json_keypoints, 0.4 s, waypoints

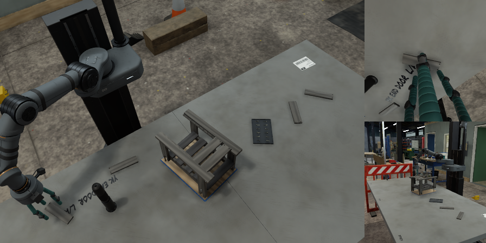R 430 -467 63, 8 5 -100, -10 -99 -5, 72. Base. Camera 1177 -146 1242, -54 26 -80, 53 84 -8
{"arm": {"points": [420.4, -472.4, 182.8, 434.9, -421.0, 65.8, 425.7, -512.8, 60.8]}, "base": [0.0, 0.0, 0.000]}

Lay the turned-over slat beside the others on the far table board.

{"arm": {"points": [441.0, -463.6, 187.6, 423.2, -420.9, 67.7, 461.0, -505.2, 67.6]}, "base": [0.0, 0.2, 0.000]}
